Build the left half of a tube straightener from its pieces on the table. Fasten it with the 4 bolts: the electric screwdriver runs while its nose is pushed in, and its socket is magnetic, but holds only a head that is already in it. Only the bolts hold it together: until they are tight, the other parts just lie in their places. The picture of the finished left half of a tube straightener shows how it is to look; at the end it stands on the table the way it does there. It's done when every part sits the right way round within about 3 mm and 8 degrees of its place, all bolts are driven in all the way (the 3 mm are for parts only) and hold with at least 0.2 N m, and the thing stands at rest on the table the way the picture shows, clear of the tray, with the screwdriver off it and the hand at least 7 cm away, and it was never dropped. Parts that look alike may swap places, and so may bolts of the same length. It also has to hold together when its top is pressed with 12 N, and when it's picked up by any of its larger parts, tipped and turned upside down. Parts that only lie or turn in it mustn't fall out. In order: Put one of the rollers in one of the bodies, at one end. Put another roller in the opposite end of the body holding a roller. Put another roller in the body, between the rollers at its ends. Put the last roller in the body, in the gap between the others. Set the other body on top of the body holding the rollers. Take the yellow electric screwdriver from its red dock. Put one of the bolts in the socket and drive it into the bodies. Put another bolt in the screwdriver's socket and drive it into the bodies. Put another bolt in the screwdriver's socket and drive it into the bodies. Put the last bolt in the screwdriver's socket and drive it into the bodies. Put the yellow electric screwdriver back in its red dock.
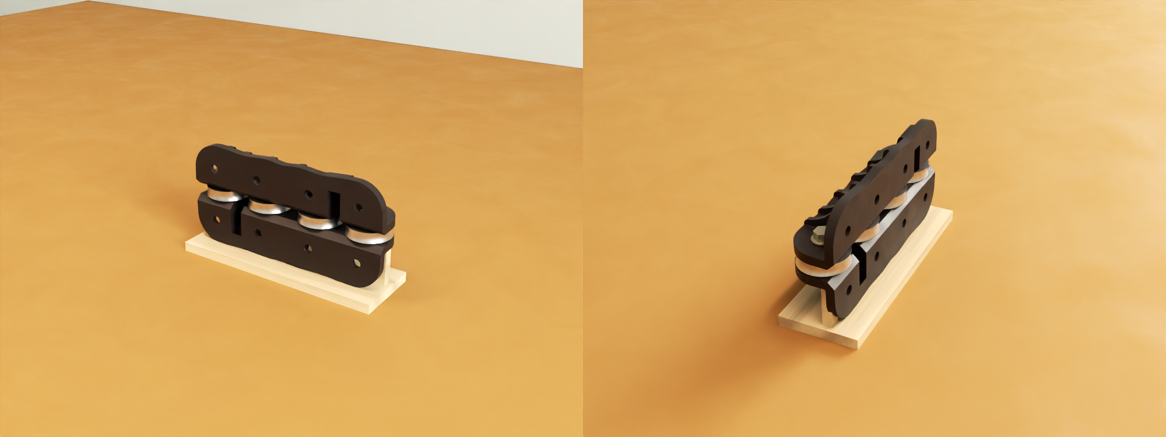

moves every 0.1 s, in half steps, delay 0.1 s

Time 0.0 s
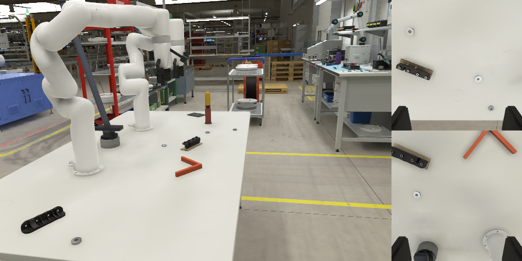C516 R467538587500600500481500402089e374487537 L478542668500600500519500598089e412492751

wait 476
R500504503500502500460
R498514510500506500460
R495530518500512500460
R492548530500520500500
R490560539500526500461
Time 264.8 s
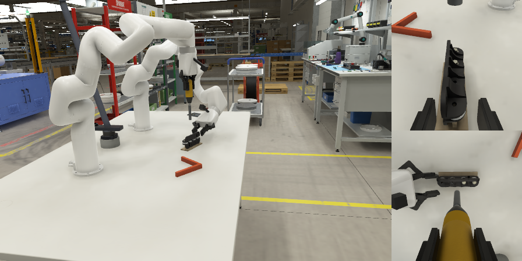C516 R492549626500600500445500417035e422496546 L501610641450539423416500555044e460507689

R505488509 L517422553506500500500
L508438572514498500466e465464530
L500456591521496499500
R499498501 L493476597525496501500
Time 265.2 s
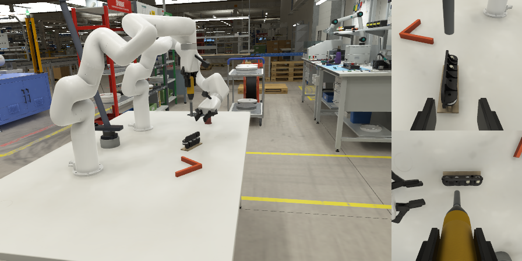C516 R494547628501600500445500417035e424497549 L505594653451543424415498553044e454500697

L487490603528494501500
L487492606530494499500
L489492604528494498500
L485492606528494498500
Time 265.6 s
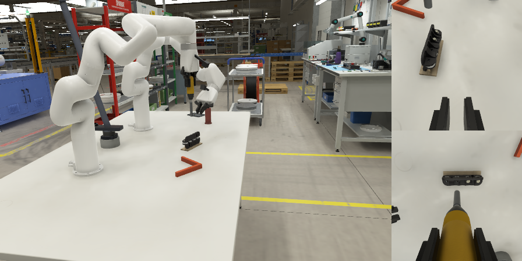C516 R494547628501600500445500417035e424497549 L503590675455558432413488548010e446493705

L486494607530492497500
L487498606530492497500
L490502603530492497500
L492504604530490497500
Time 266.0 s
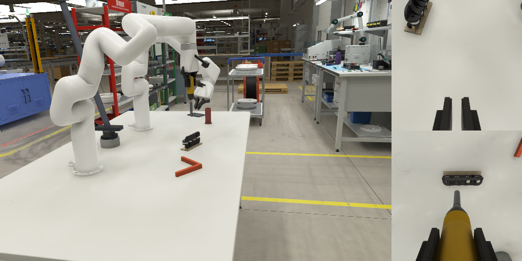C516 R494547628501600500445500417035e424497549 L500589697460572443410481539010e437488713

L490504609530490497500
L489504610528490495500
L489508610528490495500
L490512609527488494500
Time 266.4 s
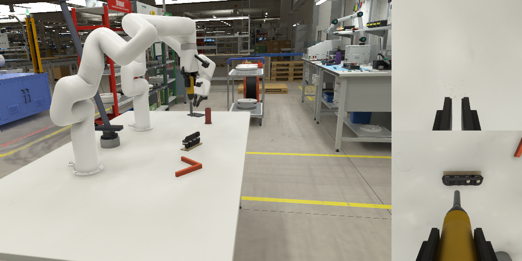C516 R494547628501600500445500417035e424497549 L498590720467583456407477527010e430486719

L490514600527488494500
L490514606528488492500
L487516603528488492500
L487518603526488492500
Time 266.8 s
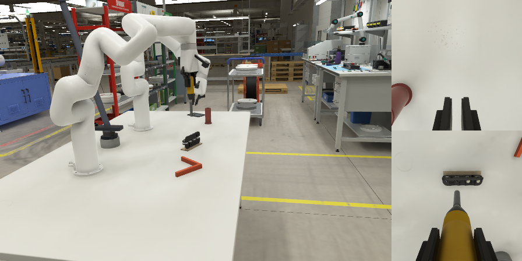C516 R494547628501600500445500417035e424497549 L496592743474592470404477514010e425485724

L490520606527488491500
L490522606527488491500
L490522603526486489500
L489522602524486488500
